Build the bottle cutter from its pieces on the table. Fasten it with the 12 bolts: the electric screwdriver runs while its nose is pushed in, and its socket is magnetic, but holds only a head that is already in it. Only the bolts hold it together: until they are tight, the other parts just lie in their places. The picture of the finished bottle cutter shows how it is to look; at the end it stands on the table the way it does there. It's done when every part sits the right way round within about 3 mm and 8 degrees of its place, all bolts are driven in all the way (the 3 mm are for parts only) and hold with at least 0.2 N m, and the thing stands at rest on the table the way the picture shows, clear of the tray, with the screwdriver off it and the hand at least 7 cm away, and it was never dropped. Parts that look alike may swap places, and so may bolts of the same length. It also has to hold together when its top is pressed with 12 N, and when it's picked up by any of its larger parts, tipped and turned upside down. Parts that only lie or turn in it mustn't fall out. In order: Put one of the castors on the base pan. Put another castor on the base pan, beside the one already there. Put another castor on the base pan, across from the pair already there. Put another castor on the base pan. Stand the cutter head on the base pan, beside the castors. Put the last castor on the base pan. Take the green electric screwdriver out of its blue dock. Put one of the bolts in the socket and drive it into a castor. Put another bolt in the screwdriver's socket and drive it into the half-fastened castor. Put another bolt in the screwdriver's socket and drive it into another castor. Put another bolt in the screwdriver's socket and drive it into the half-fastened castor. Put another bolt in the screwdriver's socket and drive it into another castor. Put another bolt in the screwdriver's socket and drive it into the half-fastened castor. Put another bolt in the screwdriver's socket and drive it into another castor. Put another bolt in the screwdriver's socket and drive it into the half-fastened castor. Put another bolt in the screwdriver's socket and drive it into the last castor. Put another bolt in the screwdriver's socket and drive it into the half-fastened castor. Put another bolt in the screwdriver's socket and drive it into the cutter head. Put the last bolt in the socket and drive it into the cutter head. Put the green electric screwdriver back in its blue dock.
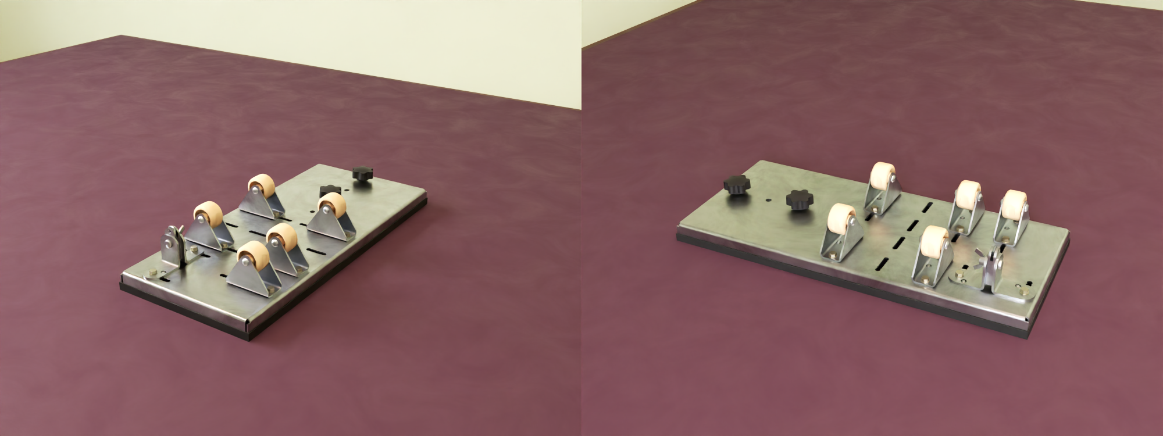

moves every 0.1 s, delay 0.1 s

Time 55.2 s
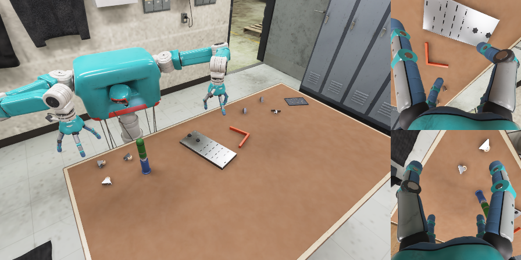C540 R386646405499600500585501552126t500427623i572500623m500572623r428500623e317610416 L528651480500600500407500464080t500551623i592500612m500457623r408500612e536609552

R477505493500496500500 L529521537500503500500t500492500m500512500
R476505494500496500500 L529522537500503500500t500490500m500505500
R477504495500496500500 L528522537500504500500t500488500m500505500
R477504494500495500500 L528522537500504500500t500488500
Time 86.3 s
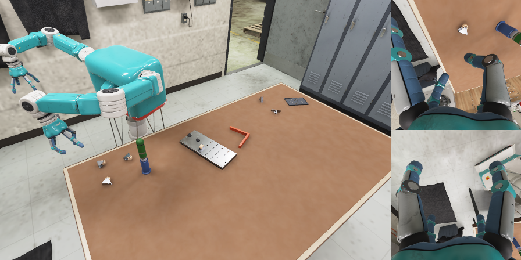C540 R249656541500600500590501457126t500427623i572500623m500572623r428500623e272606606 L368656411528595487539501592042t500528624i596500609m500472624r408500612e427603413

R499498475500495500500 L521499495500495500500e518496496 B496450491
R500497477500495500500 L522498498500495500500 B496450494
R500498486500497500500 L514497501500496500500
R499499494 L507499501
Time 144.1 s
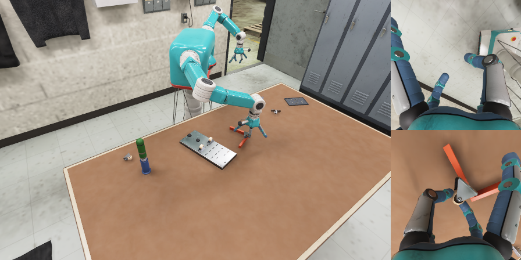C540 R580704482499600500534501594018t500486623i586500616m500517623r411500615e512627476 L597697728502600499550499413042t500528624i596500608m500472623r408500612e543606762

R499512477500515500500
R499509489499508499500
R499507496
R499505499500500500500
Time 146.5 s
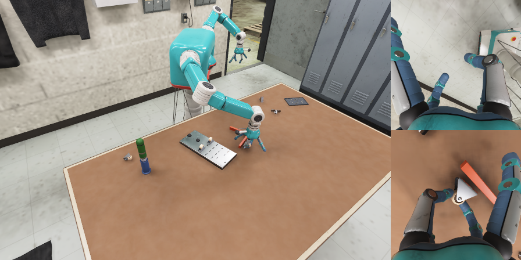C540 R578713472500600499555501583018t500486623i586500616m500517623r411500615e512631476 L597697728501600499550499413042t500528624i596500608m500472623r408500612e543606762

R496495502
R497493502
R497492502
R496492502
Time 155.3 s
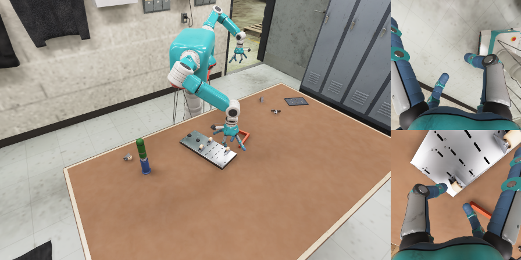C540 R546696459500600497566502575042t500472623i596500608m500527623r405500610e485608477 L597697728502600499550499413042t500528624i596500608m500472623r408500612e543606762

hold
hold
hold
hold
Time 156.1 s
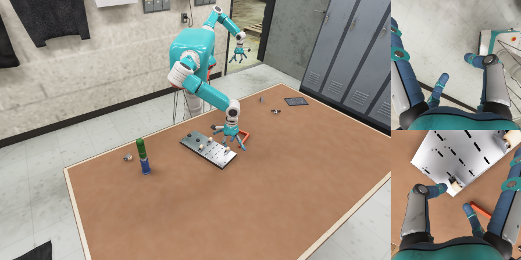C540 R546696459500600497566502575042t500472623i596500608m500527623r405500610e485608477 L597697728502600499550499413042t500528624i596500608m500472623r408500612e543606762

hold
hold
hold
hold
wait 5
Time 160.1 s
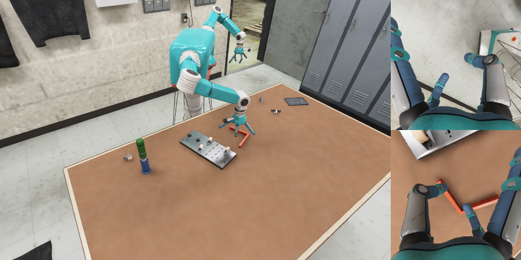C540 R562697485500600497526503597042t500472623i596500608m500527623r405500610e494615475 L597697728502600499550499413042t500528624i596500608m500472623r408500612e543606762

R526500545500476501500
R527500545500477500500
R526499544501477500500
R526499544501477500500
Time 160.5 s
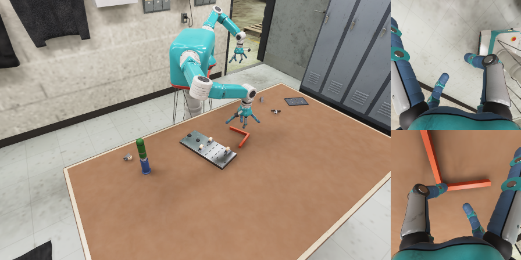C540 R573698504500600497490503599042t500472623i596500608m500527623r405500610e508623475 L597697728502600499550499413042t500528624i596500608m500472623r408500612e543607762

R526499544500477500500
R526500546500477501500e542514516
R525500545500477501500
R526499544500477500500
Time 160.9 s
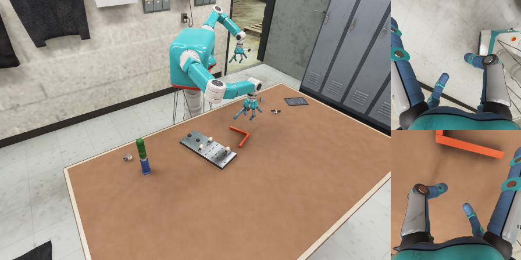C540 R585698524500600498457502590042t500472623i596500608m500527623r405500610e525631481 L598697728502600499550499413042t500528624i596500608m500472623r408500612e543606762

R526500544501477500500
R526498544501477500500
R526498545500477500500
R526499544500477500500
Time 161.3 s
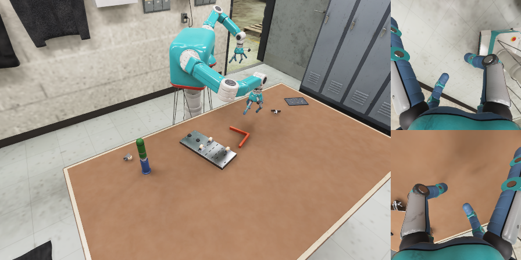C540 R596699543500600498428501570042t500472623i596500608m500527623r405500610e543636492 L597697728502600499550499413042t500528624i596500608m500472623r408500612e544606762

R526499545501477500500
R525499544501477499500
R525499544500477499500
R526500544500477500500
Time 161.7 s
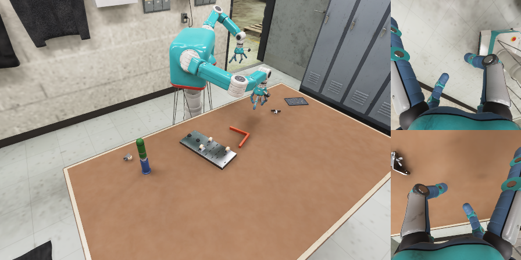C540 R608699562500600499409500541042t500472623i596500608m500527623r405500610e557639507 L597697728502600499550499413042t500528624i596500608m500472623r408500612e544606762

R526499544500477500500
R526499544501477499500
R525499543501477499500
R522499538500480499500
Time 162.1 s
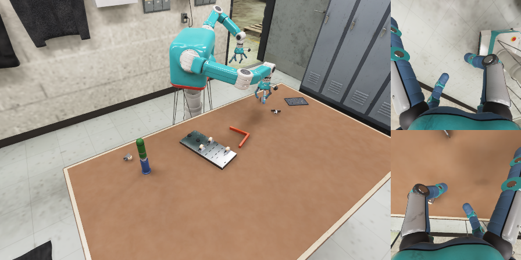C540 R619700581500600499400500507042t500472623i596500608m500527623r405500610e568639528 L597697728502600499550499413042t500528624i596500608m500472623r408500612e544606762

R518499532500484499500
R512501521500489499500
R506504509
R502505502
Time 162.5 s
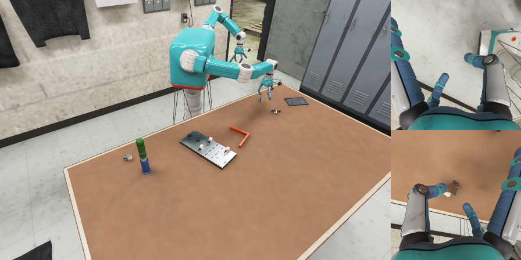C540 R626701593500600499401500486042t500472623i596500608m500527623r405500610e572638546 L597697729502600499550499413042t500528624i596500608m500472623r408500612e544606762

R499504500
R499502500500500500500
hold
hold
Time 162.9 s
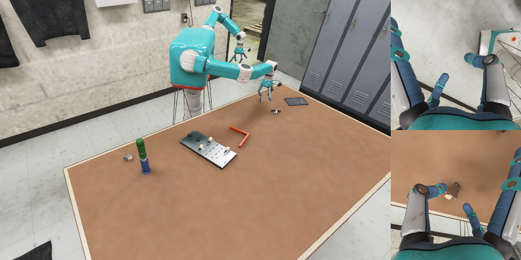C540 R626703593500600499401500486042t500472623i596500608m500527623r405500610e572639547 L597697728502600499550499413042t500528624i596500608m500472623r408500612e544606762

hold
hold
hold
hold
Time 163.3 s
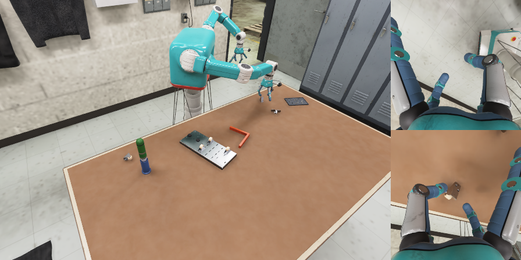C540 R626703593500600499401500486042t500472623i596500608m500527623r405500610e572640547 L597697728502600499550499413042t500528624i596500608m500472623r408500612e544606762

hold
hold
Rt500502500m500499500r498500498
R497501505t500504499i499500501m500496499r499500499
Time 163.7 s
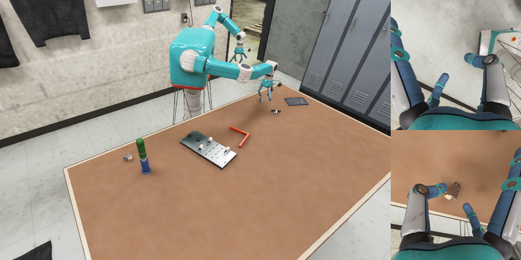C540 R626703593500600499401500486042t500472623i596500608m500527623r405500610e572640547 L597697728502600499550499413042t500528624i596500608m500472623r408500612e544606762

R494506511t500506498i495500504m500493498r501500501
R493510513500499500500t500501500i499500500m500499500r499500499
R494511510i501500499r497500497
R496512505r497500497
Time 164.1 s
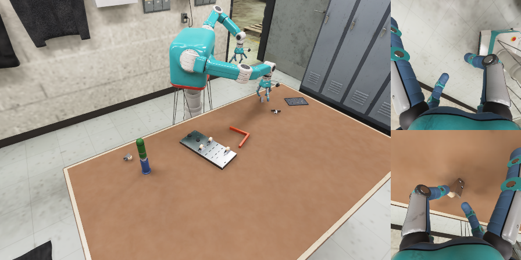C540 R624706597500600499401500485034t500476623i593500610m500524622r406500611e571641549 L597697729502600499550499413042t500528624i596500608m500472623r408500612e544606762

R498513502i502500499r497500497
R500512501t500499500r497500497
R500510500
R499507500
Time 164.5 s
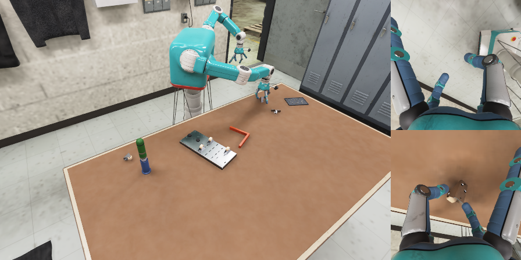C540 R624712598500600499401500485038t500475623i597500608m500525623r406500611e571644551 L597697728502600499550499413042t500528624i596500608m500472623r408500612e544606762

R499504500
R499501500
hold
hold
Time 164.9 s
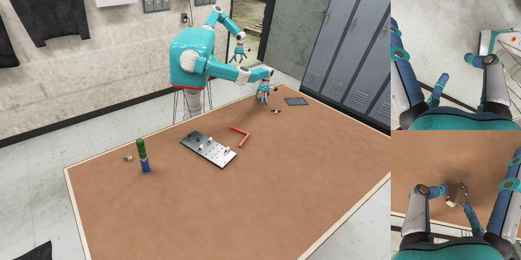C540 R624715598500600499401500485038t500474623i596500609m500525623r406500611e570646552 L597697728502600499550499413042t500528624i596500608m500472623r408500612e544606762

R500498500t500502500m500499500r498500498
Rt500505500m500496500
hold
Rt500505500m500496500
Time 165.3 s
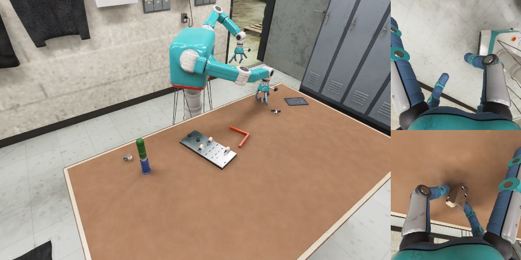C540 R624715598500600499401500485033t500477623i596500609m500524623r407500611e570646552 L597697728502600499550499413042t500528624i596500608m500472623r408500612e544606762

Rt500505500m500496500r497500497
Rt500505500m500496500
Rt500505500m500496500
Rt500505500m500496500
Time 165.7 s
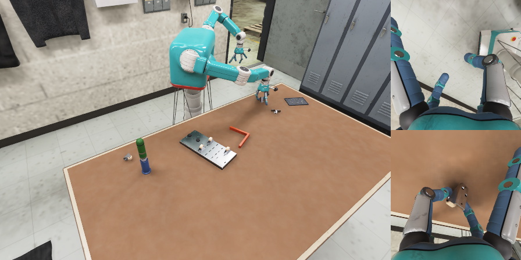C540 R624715598500600499401500485023t500483623i596500609m500519623r407500611e570646552 L597697728502600499550499413042t500528624i596500608m500472623r408500612e544606762

Rt500505500m500496500
Rt500500499m500495500
Rt500503498m500496498r497500497
Rt500506497i497500502m500494497r499500499
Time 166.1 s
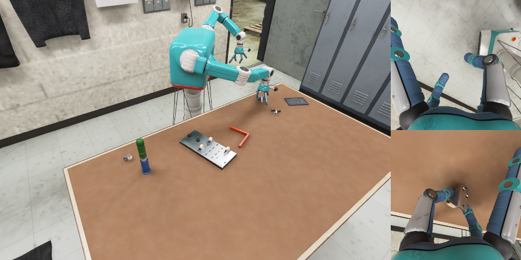C540 R624715598500600499401500485019t500485624i596500609m500517624r407500612e570646552 L597697728502600499550499413042t500528624i596500608m500472623r408500612e544606762

Ri495500504r501500501
Ri495500504m500494497r502500502
Ri495500504m500493497
Ri495500504r502500501
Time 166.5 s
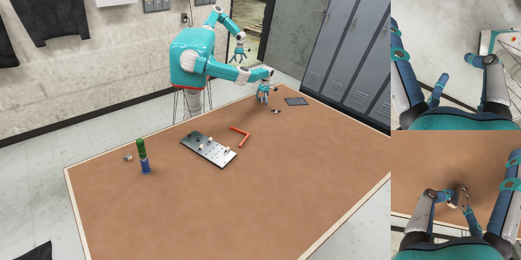C540 R624715598500600499401500485017t500486623i592500612m500517623r409500613e570646552 L597697728502600499550499413042t500528624i596500608m500472623r408500612e544606762

Ri495500504
Ri496500503r501500501
Ri498500501r504500502
Ri500500499r504500503
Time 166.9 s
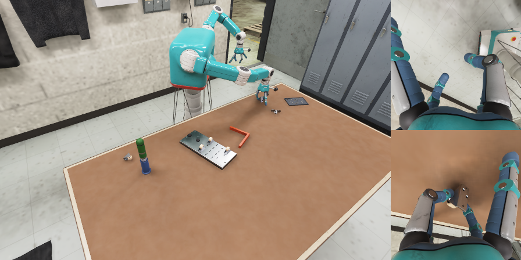C540 R624715598500600499401500485017t500486623i586500616m500517623r411500614e570646552 L597697728502600499550499413042t500528624i596500608m500472623r408500612e544606762

Ri500500499r502500502
Ri498500501r503500502
Ri497500502r501500500
Rr498500498
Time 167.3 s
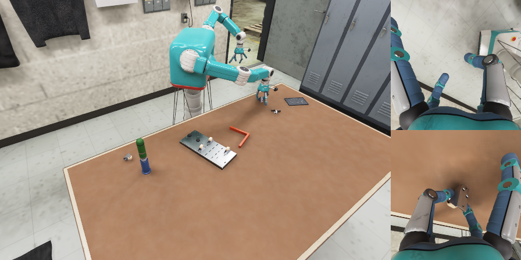C540 R624715598500600499401500485017t500486623i585500617m500517623r415500618e570646552 L597697728502600499550499413042t500528624i596500608m500472623r408500612e544606762

hold
hold
hold
hold
hold
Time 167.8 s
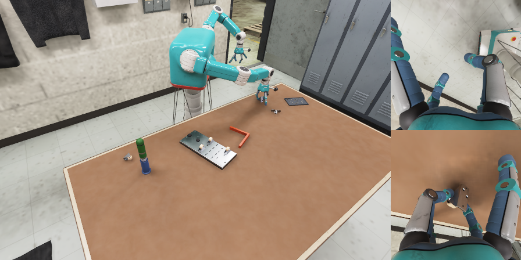C540 R624715598500600499401500485017t500486623i583500618m500517623r416500618e570646552 L597697728502600499550499413042t500528624i596500608m500472623r408500612e544606762

hold
R499496500
R499489499
R497484496500501500500
R489486486500504500500
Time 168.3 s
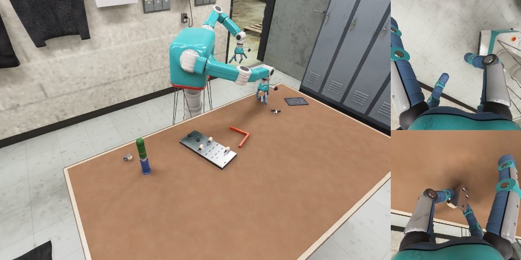C540 R624712598500600499401500485017t500486623i583500618m500517623r416500618e571645551 L597697728501600499550499413042t500528624i596500608m500472623r408500612e544606762

R481492474500508500500
R474497463500510500500
R471498459501511500500
R469498458500512500500
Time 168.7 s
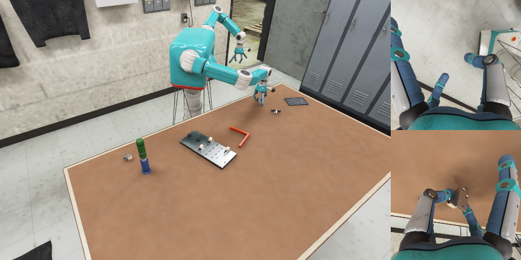C540 R615710585501600499400501497017t500486623i583500618m500517623r416500618e569644535 L597697728501600499550499413042t500528624i596500608m500472623r408500612e544606762

R469497459500512501500
R468497459500511501500
R468498458500511501500
R468498457500512500500
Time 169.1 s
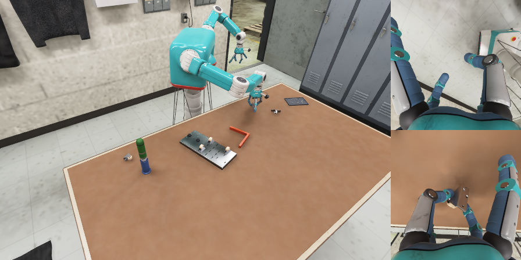C540 R602709567501600500401501515017t500486623i583500618m500517623r416500618e560643513 L597697728501600499550499413042t500528624i596500608m500472623r408500612e544606762

R469497457500512500500
R470497458500511501500
R470497458500511501500
R470497458500512500500
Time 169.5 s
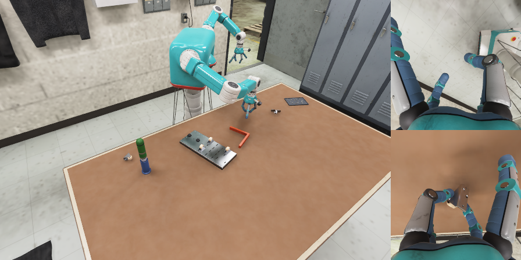C540 R589709549500600500405500532017t500486623i583500618m500517623r415500618e546641496 L597697728501600499550499413042t500528624i596500608m500472623r408500612e544606762

R470498458500512500500t500504498
R470498458500511500500
R471498460500511501500
R476498468500509501500
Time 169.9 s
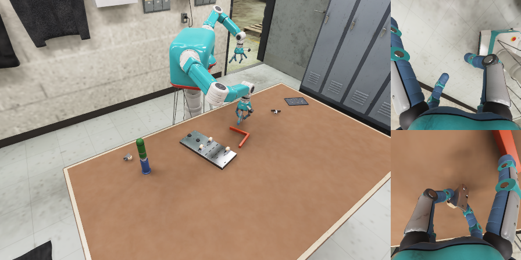C540 R576709530501600500412501548017t500486623i583500618m500517623r415500618e528636483 L597697728501600499550499413042t500528624i596500608m500472623r408500612e544606762

R482499477500506500500
R490503487500504500500
R496506495
R499505499
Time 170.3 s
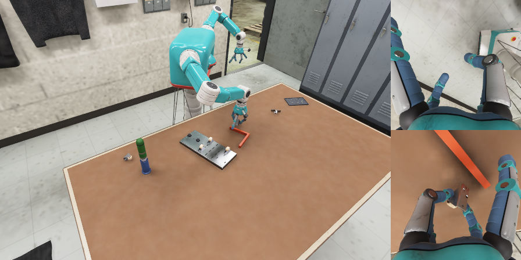C540 R570710522500600500417500556017t500486623i583500618m500517623r415500618e517632478 L597697728502600499550499413042t500528624i596500608m500472623r408500612e544606762

R500502501
R499500501
hold
hold
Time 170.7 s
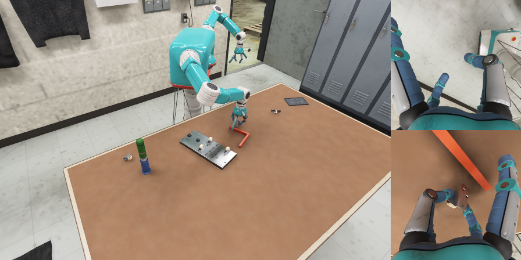C540 R569712522500600500417500555017t500486623i583500618m500517623r415500618e517633478 L597697728502600499550499413042t500528624i596500608m500472623r408500612e544606762

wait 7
R500499500
hold
hold
R497499497
R494500492
R492501491m500492496
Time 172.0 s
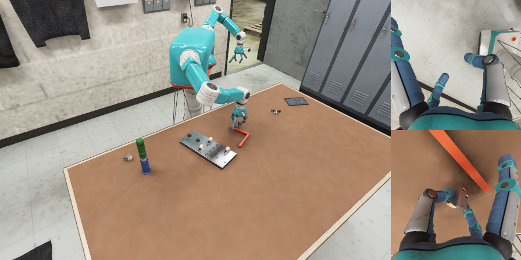C540 R569712521500600500417500555017t500486623i583500618m500517623r415500618e517633478 L597697729502600499550499413042t500528624i596500608m500472623r408500612e544606762

R493500493
R495497495m500493497
R497494496
R498493496t500505498
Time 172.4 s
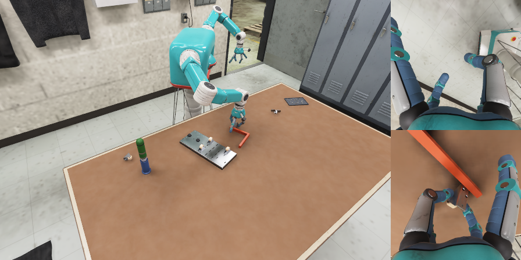C540 R566712518500600500417500555017t500486623i583500618m500516622r415500617e514632477 L597697728502600499550499413042t500528624i596500608m500472623r408500612e544606762

R497493496
R497493496
R497493495
R496494495
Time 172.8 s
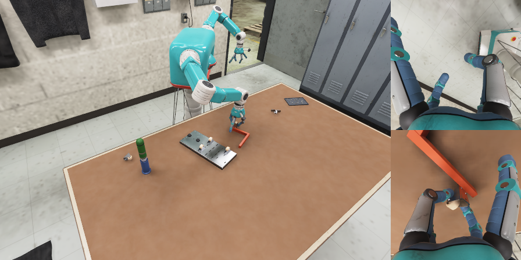C540 R565710516500600500417500555017t500486623i583500618m500516623r415500617e512630476 L597697728502600499550499413042t500528624i596500608m500472623r408500612e544606762

R496495495501500499500
R495497494502500498500
R495497494504500497500
R495498494506500496500
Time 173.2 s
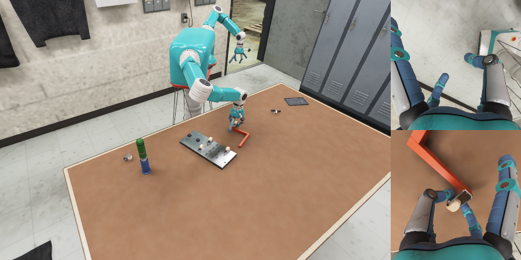C540 R564709514502600502417501555017t500486623i583500618m500516623r415500617e508627475 L597697728502600499550499413042t500528624i596500608m500472623r408500612e544606762

R495499494507500495500
R495500494507500495500
R495500494507500495500
R496500495506500497500
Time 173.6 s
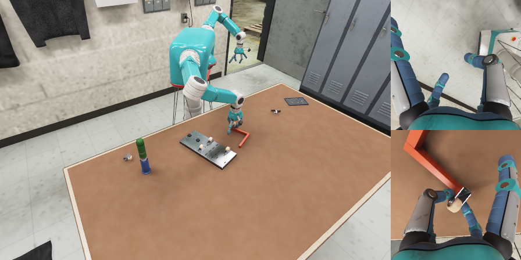C540 R562709512509599512417501555017t500486623i583500618m500516622r415500617e501623475 L597697728502600499550499413042t500528624i596500608m500472623r408500612e544606762

R497500496503500498500
R498500497501500499500
R499498498
R499492499
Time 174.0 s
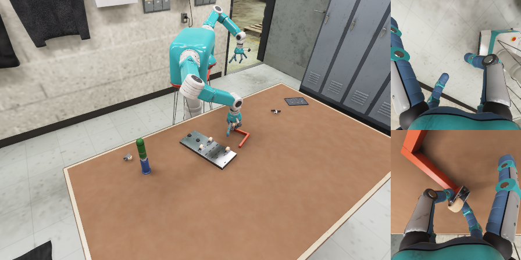C540 R561709510511598517417500555017t500486623i583500618m500516622r415500617e498622474 L597697728502600499550499413042t500528624i596500608m500472623r408500612e544606762

R499484500
R498476499
R497470495500501500500
R490475483
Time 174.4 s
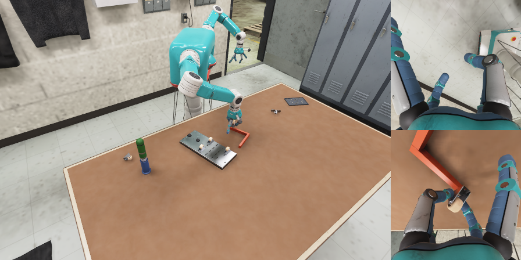C540 R561702509512598517417500555017t500486623i583500618m500516623r415500617e496618475 L597697728502600499550499413042t500528624i596500608m500472623r408500612e544606762

R481486469
R475494459
R474497455500501500500
R473498455
